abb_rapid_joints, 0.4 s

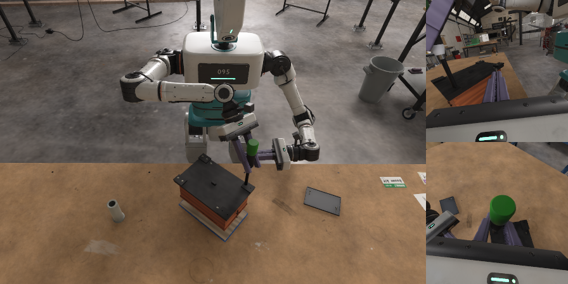R joints 103 16 -88 99 -110 67 -124, 539 86 1075, 55 37 -75, 56 -83 0, 30. L joints 11 31 -7 104 -67 79 -70, 404 84 970, 0 -99 -10, -100 0 0, 2. Torso joints 351. Base. Camera 1087 -64 1767, -69 2 -72, 1 100 2
T_ROB_R: MoveAbsJ [103.4,15.6,-88.3,98.7,-109.6,67.2,-124.3], vmax, fine, tool0;
T_ROB_R: g_MoveTo 29.5;
T_ROB_L: MoveAbsJ [11.1,31.2,-7.5,103.6,-66.6,78.6,-69.7], vmax, fine, tool0;
T_ROB_L: g_MoveTo 1.6;
Set_torso [351.2];
Set_base [0.0,0.0,0.0];

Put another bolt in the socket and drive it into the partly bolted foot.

T_ROB_R: MoveAbsJ [102.9,15.6,-88.7,98.8,-110.0,67.0,-124.3], vmax, fine, tool0;
T_ROB_R: g_MoveTo 0.5;
T_ROB_L: MoveAbsJ [11.2,31.2,-7.5,103.5,-66.6,78.7,-69.7], vmax, fine, tool0;
T_ROB_L: g_MoveTo 0.0;
Set_base [0.0,-0.1,0.0];
